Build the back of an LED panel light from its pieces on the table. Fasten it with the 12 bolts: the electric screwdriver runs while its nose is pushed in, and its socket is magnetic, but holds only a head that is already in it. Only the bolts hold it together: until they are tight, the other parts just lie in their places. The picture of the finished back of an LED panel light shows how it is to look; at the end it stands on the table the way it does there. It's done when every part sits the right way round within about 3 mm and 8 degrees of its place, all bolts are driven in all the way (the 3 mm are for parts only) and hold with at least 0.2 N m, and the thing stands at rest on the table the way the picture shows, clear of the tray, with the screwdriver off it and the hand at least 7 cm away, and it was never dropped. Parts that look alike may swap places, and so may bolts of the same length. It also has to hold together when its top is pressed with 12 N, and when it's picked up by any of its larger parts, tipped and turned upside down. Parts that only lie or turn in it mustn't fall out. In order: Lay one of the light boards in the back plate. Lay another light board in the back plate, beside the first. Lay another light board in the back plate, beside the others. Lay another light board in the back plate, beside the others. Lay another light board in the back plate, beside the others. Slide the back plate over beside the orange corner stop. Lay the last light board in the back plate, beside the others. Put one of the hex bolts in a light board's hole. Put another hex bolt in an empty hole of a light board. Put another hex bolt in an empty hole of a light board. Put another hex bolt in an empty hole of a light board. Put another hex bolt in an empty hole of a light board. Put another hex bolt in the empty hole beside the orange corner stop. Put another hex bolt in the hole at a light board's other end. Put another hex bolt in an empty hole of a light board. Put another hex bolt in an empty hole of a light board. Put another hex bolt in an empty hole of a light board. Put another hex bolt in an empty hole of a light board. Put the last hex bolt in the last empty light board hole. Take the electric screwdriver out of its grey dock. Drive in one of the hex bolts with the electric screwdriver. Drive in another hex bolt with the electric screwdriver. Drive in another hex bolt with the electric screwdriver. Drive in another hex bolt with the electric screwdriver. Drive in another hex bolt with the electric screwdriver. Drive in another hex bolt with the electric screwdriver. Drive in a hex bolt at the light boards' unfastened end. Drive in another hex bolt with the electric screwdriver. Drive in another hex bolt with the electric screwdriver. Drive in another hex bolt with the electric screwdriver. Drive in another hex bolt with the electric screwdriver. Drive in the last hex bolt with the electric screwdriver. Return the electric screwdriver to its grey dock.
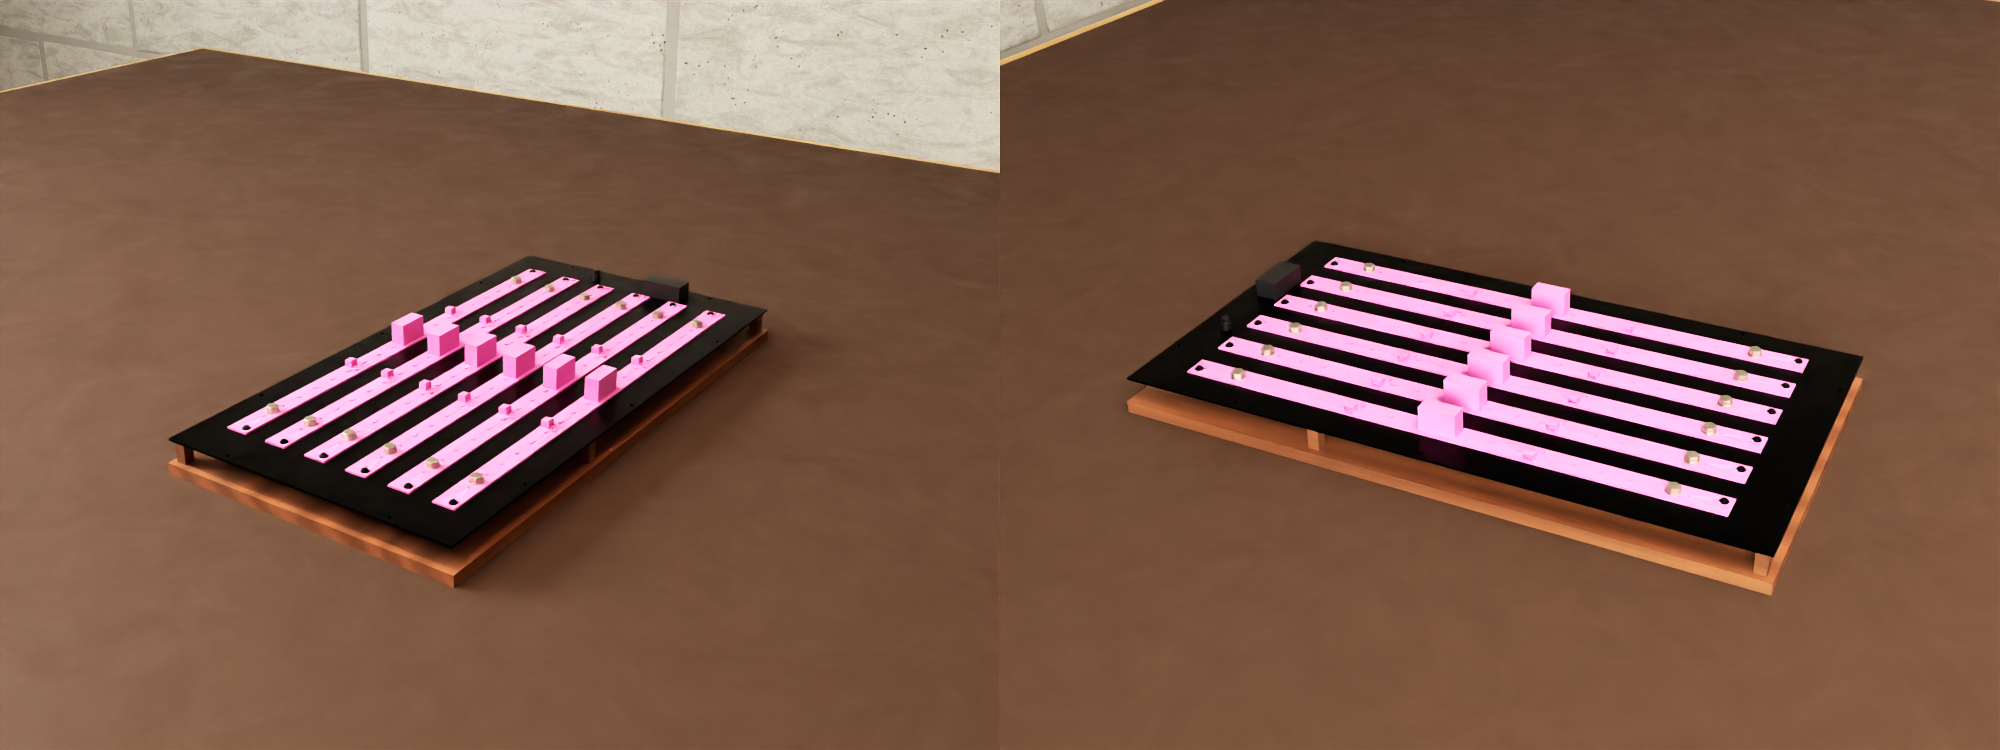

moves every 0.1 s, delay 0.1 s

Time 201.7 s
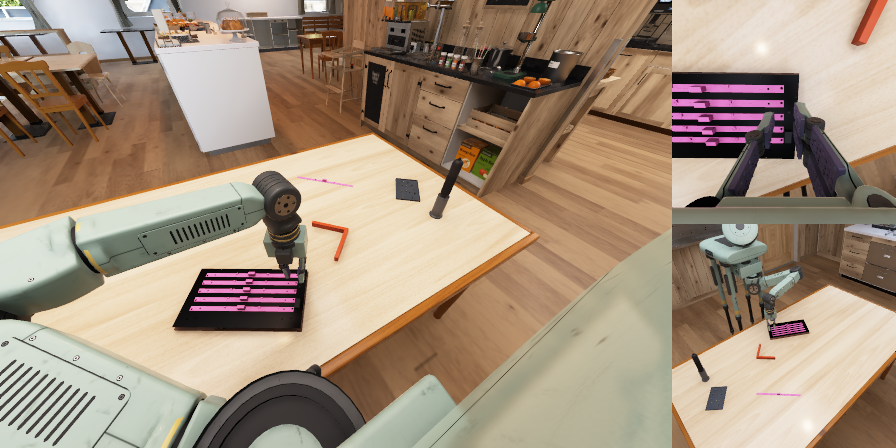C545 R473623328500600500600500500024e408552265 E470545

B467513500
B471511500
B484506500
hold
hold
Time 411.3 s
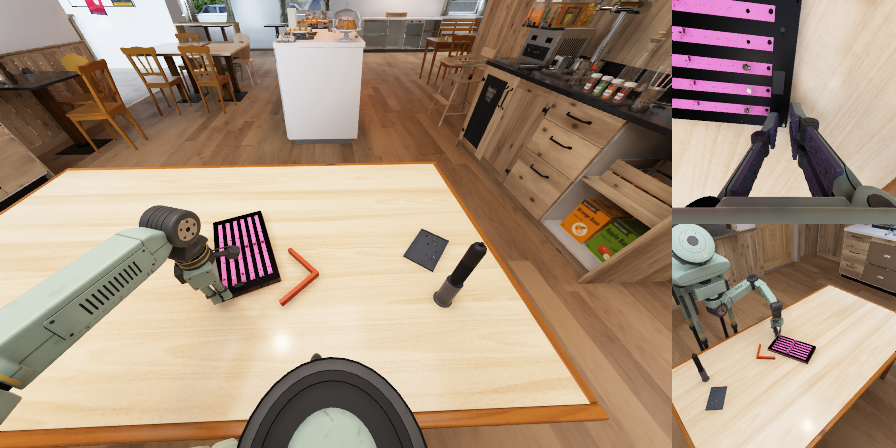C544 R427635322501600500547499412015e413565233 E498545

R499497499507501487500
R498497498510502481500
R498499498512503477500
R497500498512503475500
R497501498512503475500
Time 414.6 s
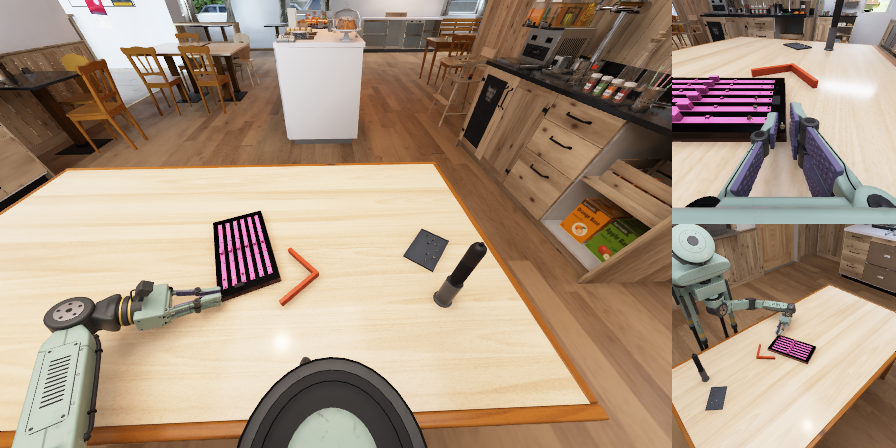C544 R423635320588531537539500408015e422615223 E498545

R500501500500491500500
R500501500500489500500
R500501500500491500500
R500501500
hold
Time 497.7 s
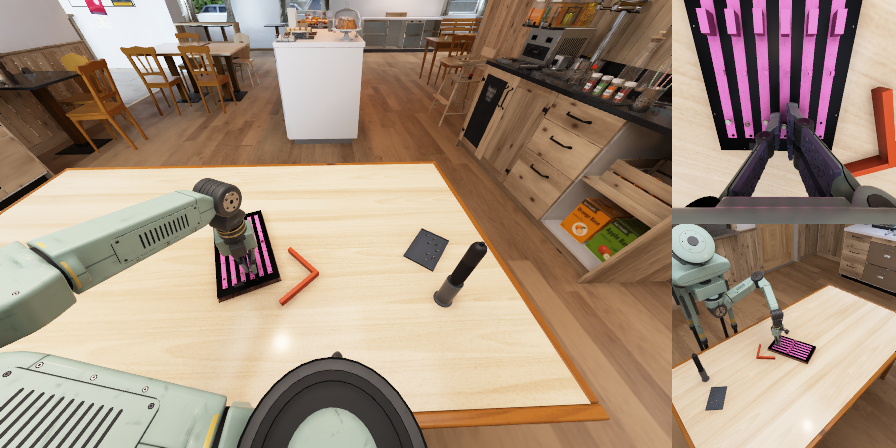C544 R441634342499600500592501539006e416550258 E498545

hold
R500501499
hold
R500502500
R500502500
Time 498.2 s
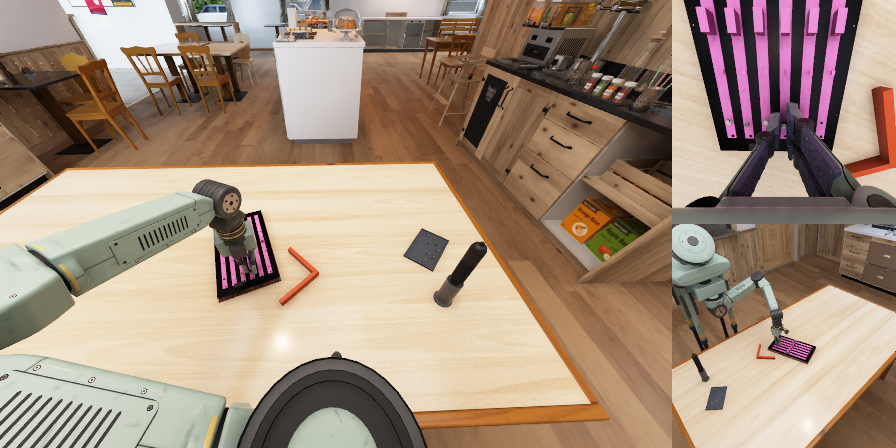C544 R441634342499600501592500539006e416551257 E498545

R500502500
R500502500
R500503500
R500500500
hold
hold
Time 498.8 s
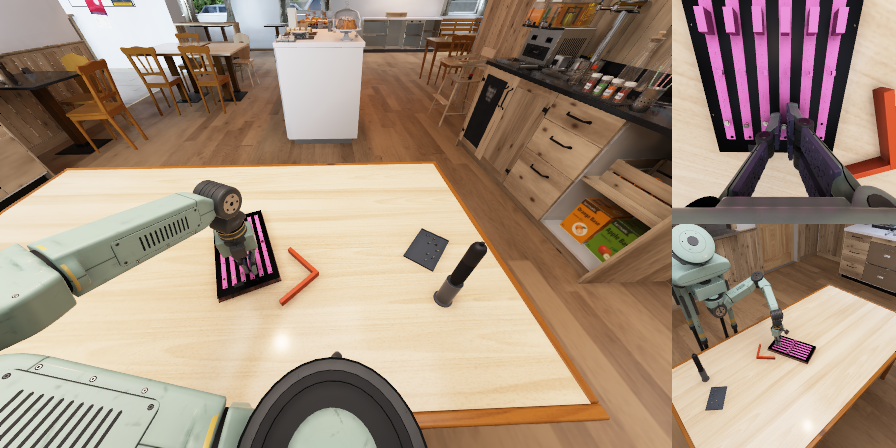C544 R441634342499600501592500539006e416551258 E498545

hold
hold
hold
hold
hold
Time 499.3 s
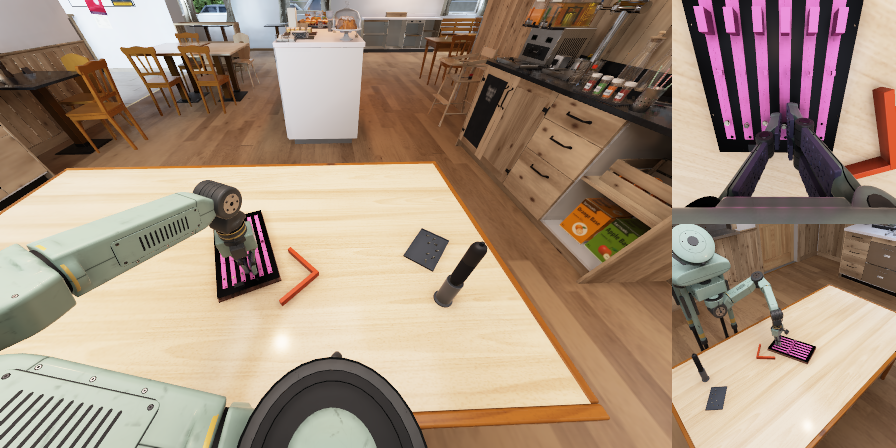C544 R441634342499600501592500539006e416551258 E498545

hold
hold
R500501500
R500502500
R500503500
R500500500
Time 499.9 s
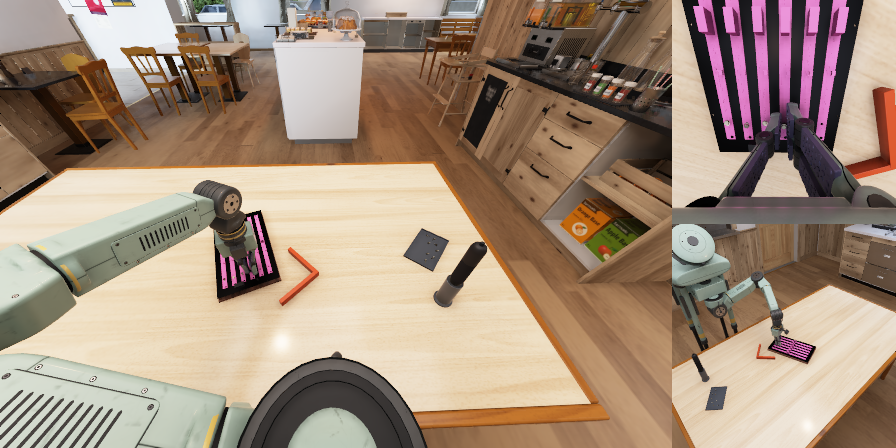C544 R441634342499600501592500539006e416551258 E498545

hold
hold
hold
hold
hold
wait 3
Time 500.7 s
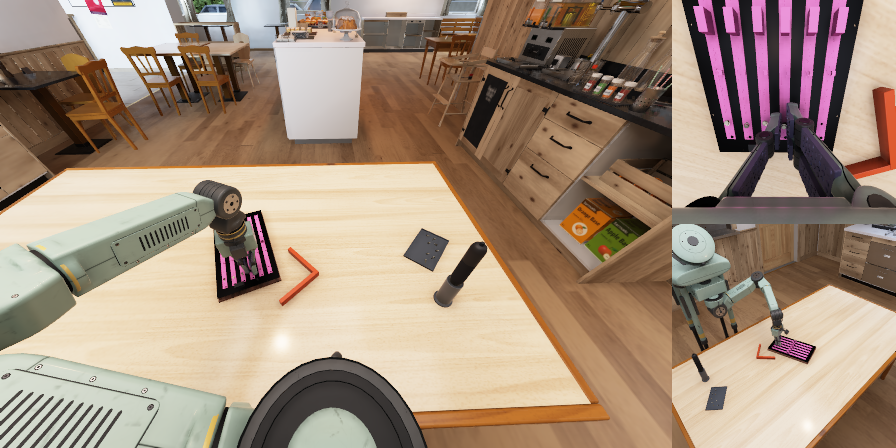C544 R441634342499600501592500539006e416551258 E498545

R500499500
R500498499
R499498499
hold
R500500500
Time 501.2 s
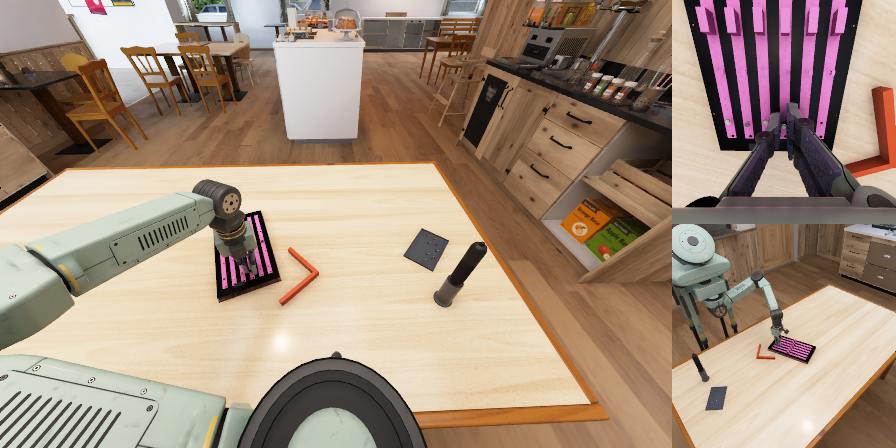C544 R440634342499600501592500539006e416550257 E498545

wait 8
R500500501
R501500501
R502500501
R501500501500500501500
hold
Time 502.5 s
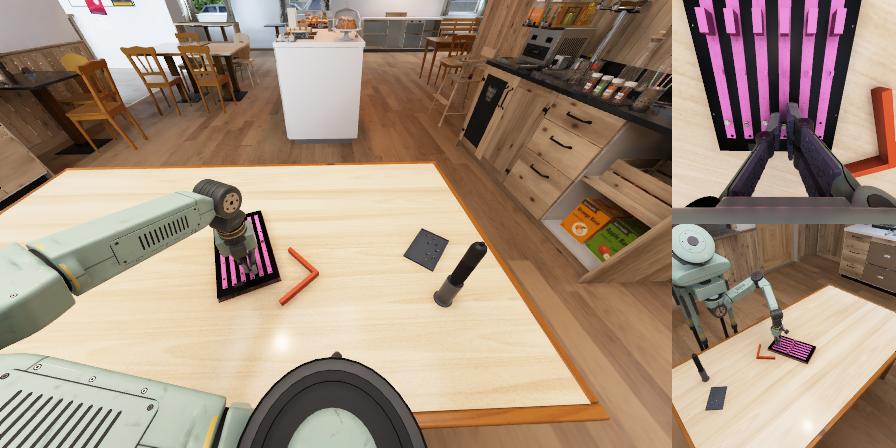C544 R441634342499600501592500539006e416550258 E498545

hold
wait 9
R500499499
R501499499500500501500
hold
R500501500500500501500
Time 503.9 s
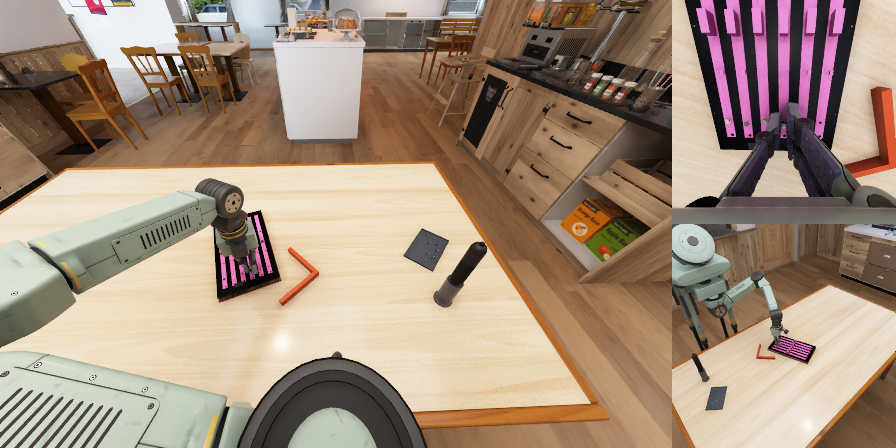C544 R441634342497600501592502539006e416550258 E498545

R499501501
R500501501
R500502500
R500503499
R500500500
hold
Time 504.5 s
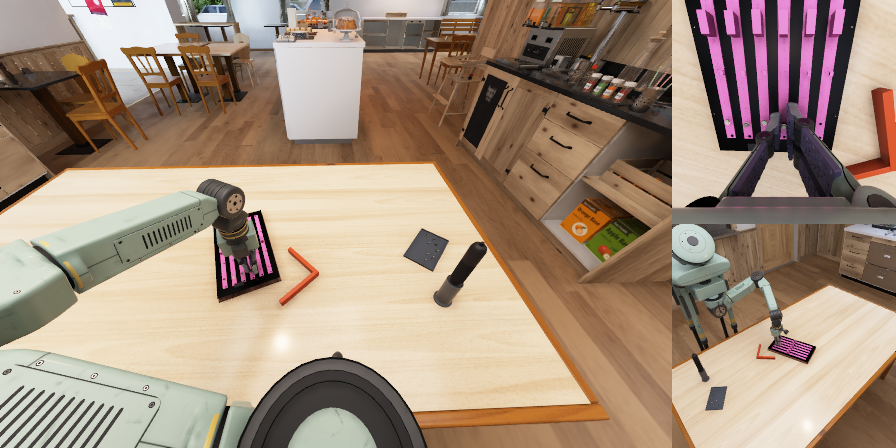C544 R441634342497600502592502539006e416550259 E498545

hold
hold
hold
hold
hold
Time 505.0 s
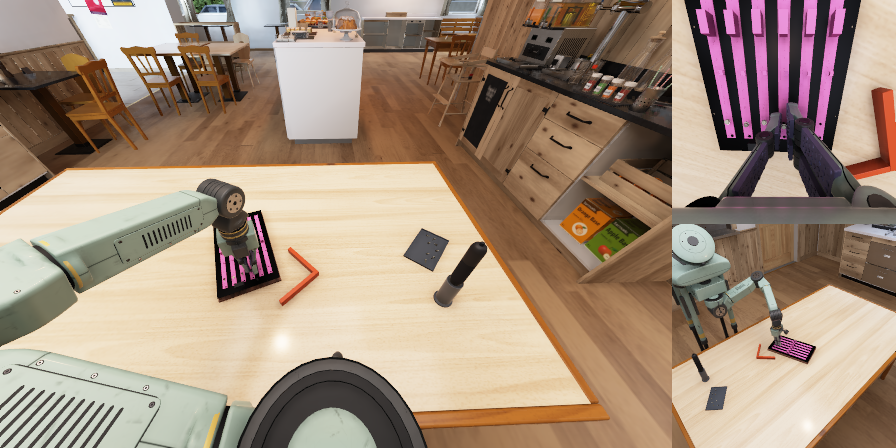C544 R441634342497600501592502539006e416550259 E498545

hold
hold
R500499499
R501498499
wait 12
R499500500
R499500500501500500500
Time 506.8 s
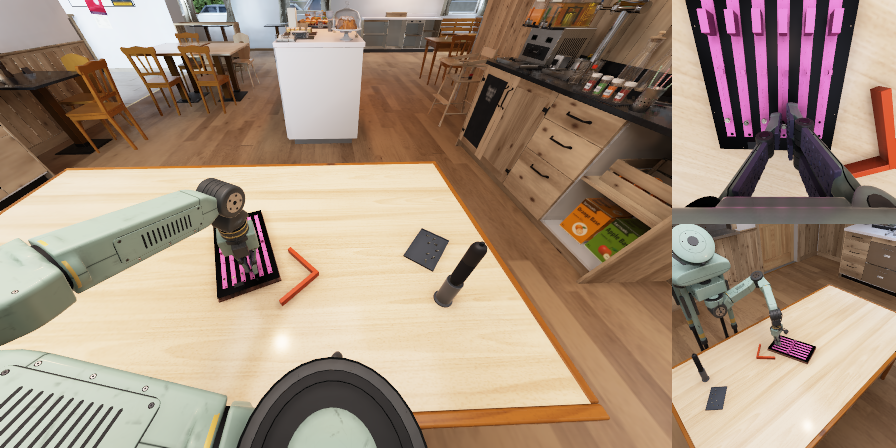C544 R441633342497600501592502539006e416549258 E498545

R499500500
R499500500
hold
R499500500
hold
hold
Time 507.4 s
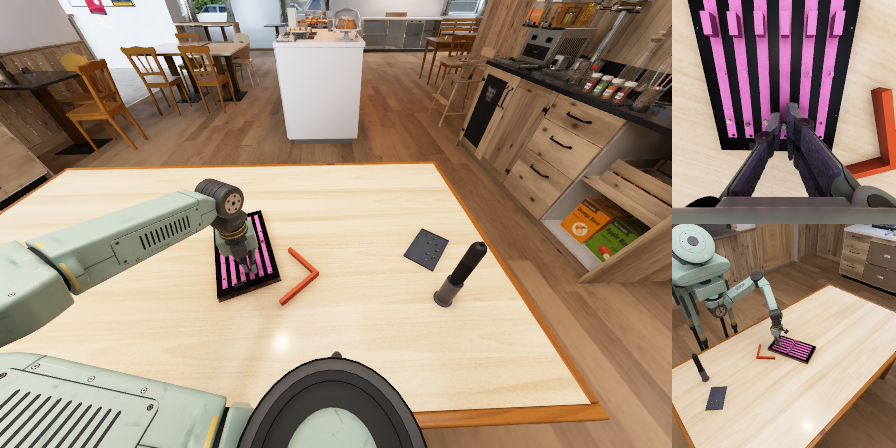C544 R441633342497600502592502539006e416549258 E498545

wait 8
R500499500499500501500e498506502
R500500500498500501500e497510503
R500502501e497512502
R499503501
R500502501
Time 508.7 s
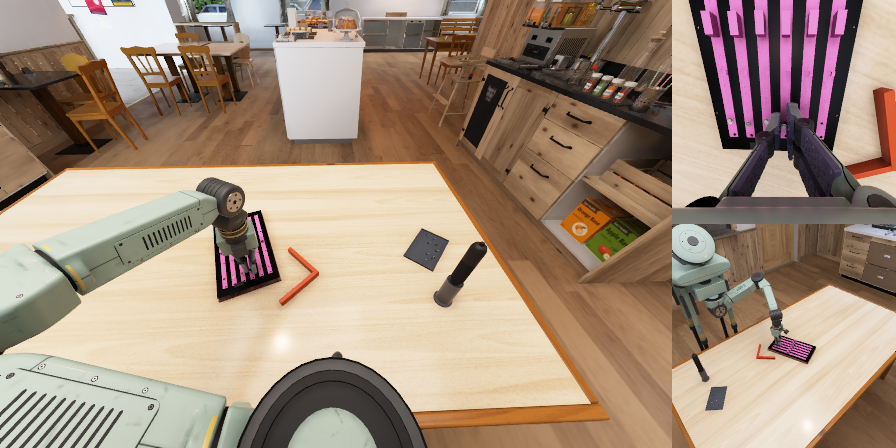C544 R440634342496600500592503539006e415554258 E498545

R500502500
R500503500
R500500500
hold
hold
hold
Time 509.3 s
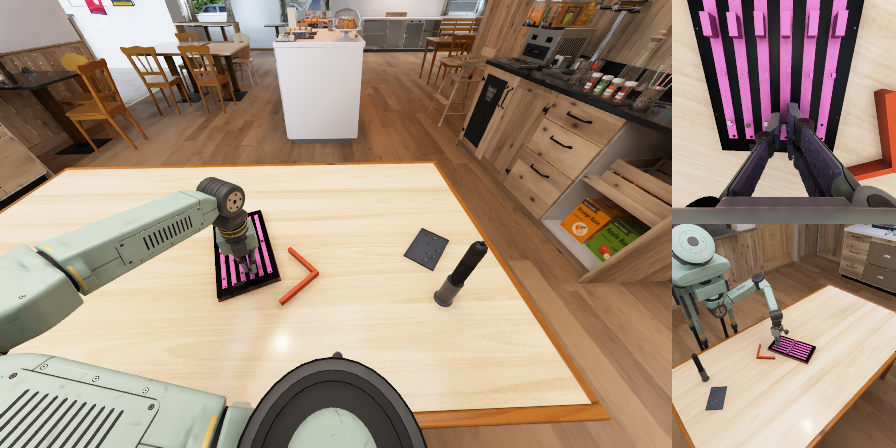C544 R440633342496600500592504539006e415553259 E498545

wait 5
R500499499
hold
R500499500
hold
hold
hold
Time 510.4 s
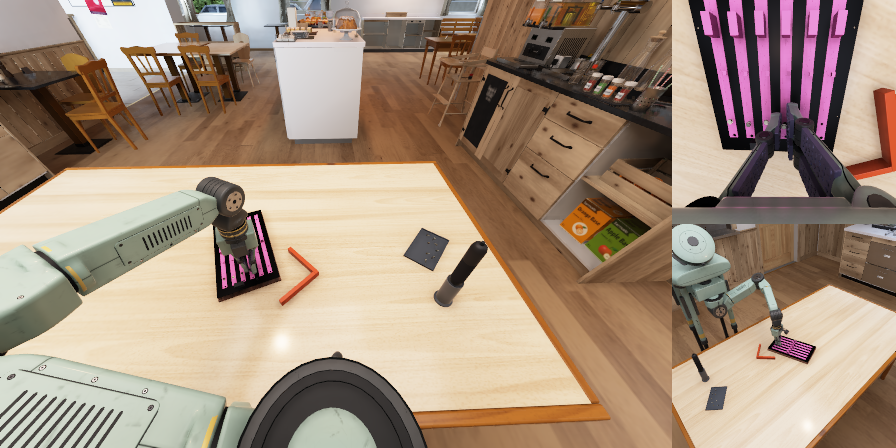C544 R440633342496600500592504539006e415553258 E498545

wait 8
R500500499500500499500
R500500499500500498500
R500500499
hold
hold
hold
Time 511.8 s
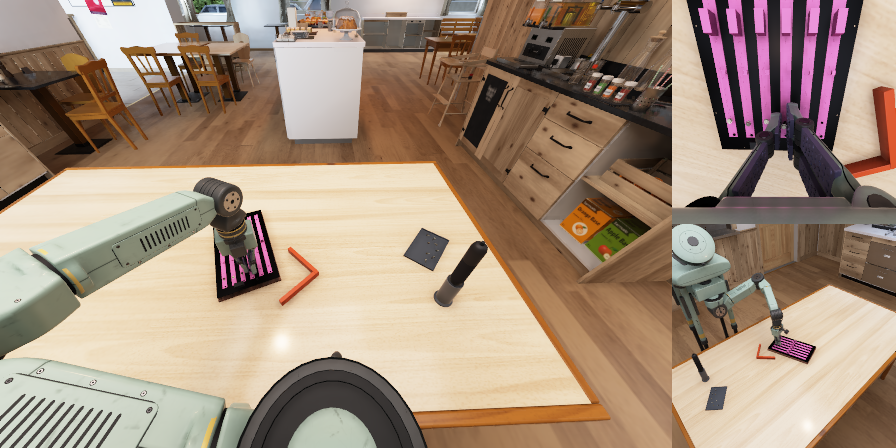C544 R440633342498600500592502539006e415554258 E498545

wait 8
R500500501499500500500
hold
R500501501499500500500
hold
R500502500
R500502500
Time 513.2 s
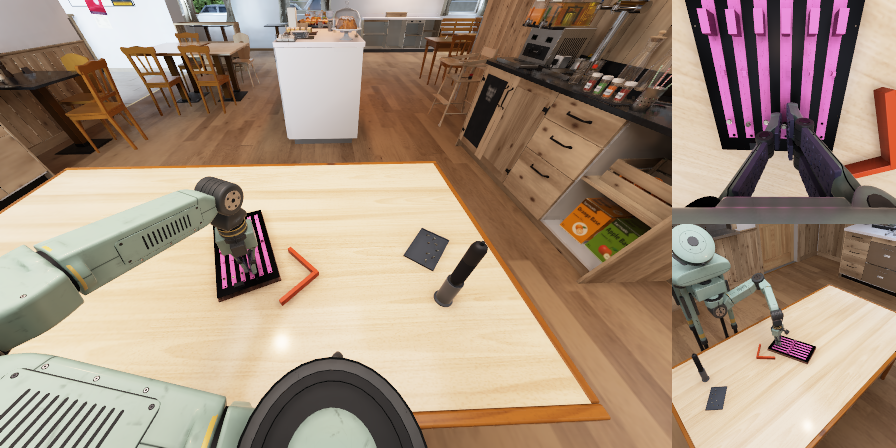C544 R440633342498600499592503539006e415554259 E498545

R500502500
R500500500
hold
hold
hold
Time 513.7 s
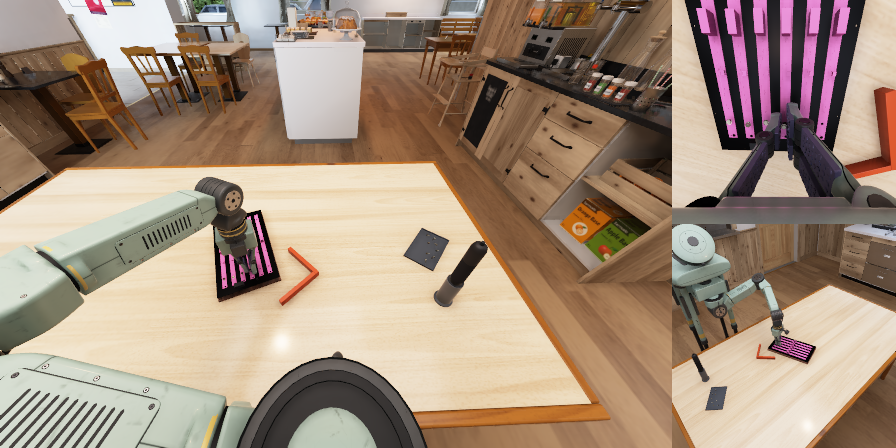C544 R440633342498600499592502539006e415554259 E498545

hold
hold
hold
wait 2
R500499500
R501498500
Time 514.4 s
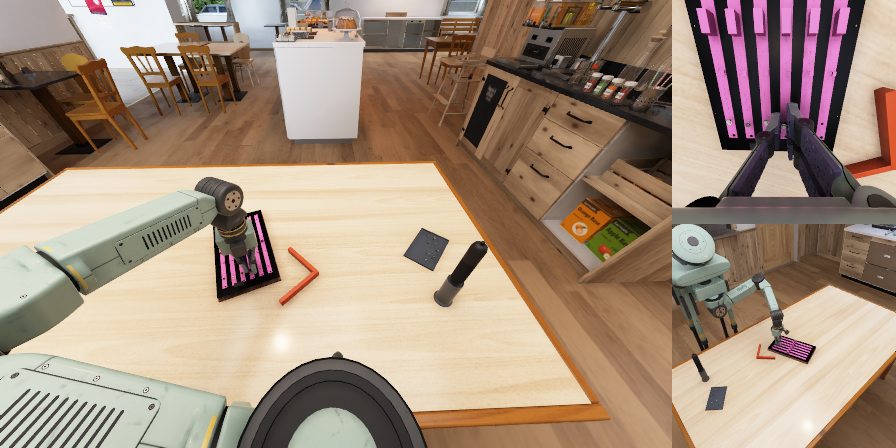C544 R440634342498600499592502539006e415554259 E498545

hold
hold
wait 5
R500499500
R500498500
R500497499
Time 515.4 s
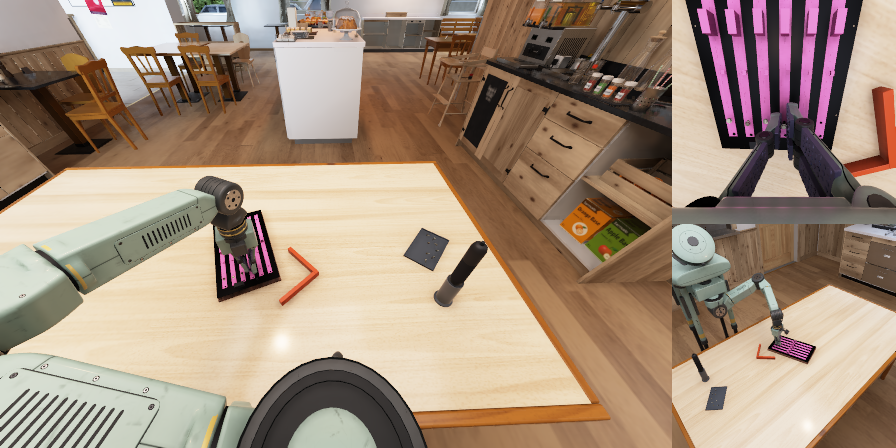C544 R441633342498600499592502539006e415553259 E498545

R501497499501500499500
R501497499
R501498499
R500499499
R500500499
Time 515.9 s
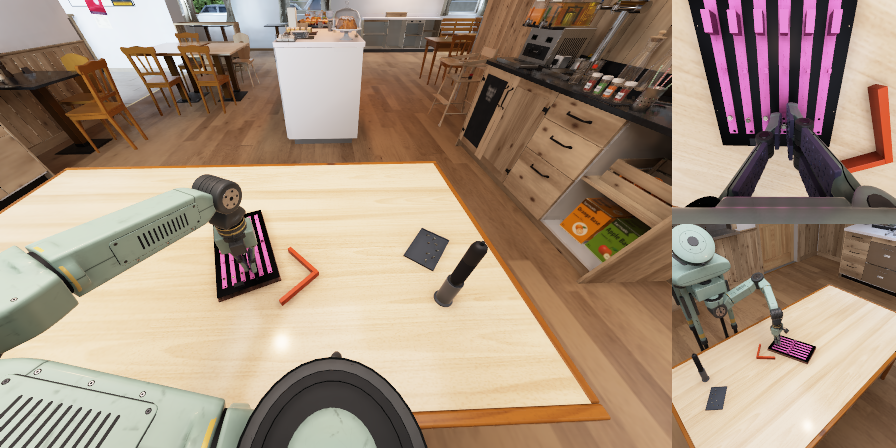C544 R441631342499600500592501539006e415553257 E498545

hold
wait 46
R500502500
R500503501
R499503502500500499500
R499503502
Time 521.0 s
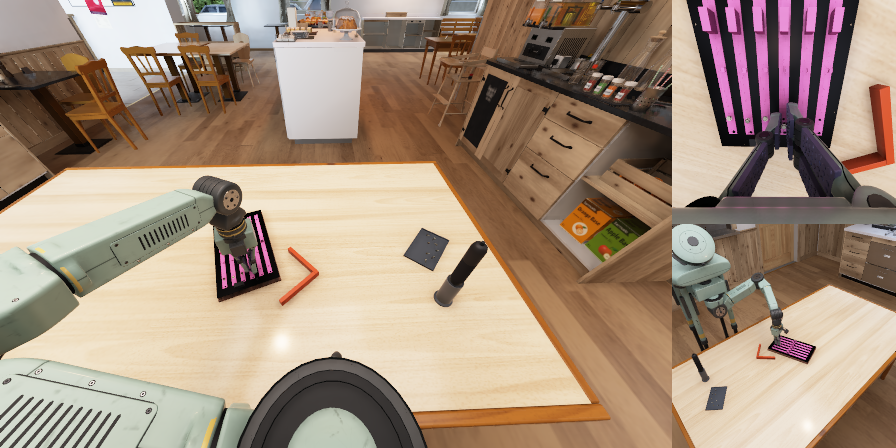C544 R441632342499600500592501539006e415553258 E498545

R499503501
hold
hold
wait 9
R500500500501500501500
R500500500502500501500
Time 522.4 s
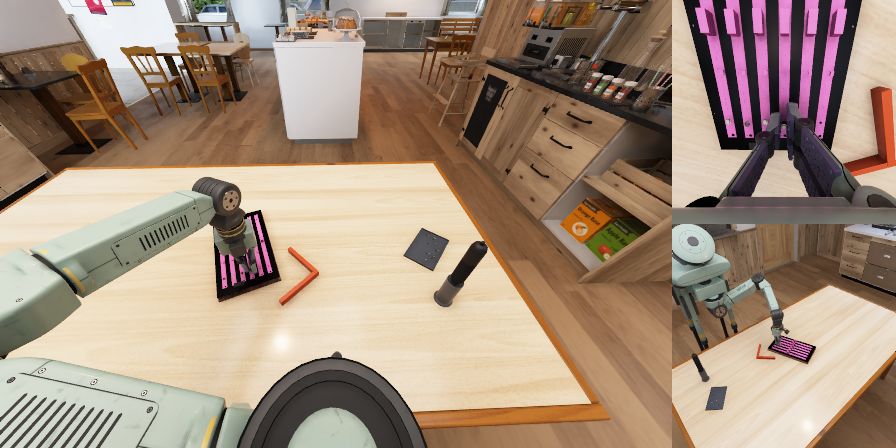C544 R441633342499600501592501539006e415554258 E498545

R500500500502500501500
hold
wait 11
R500501500
R500502500
hold
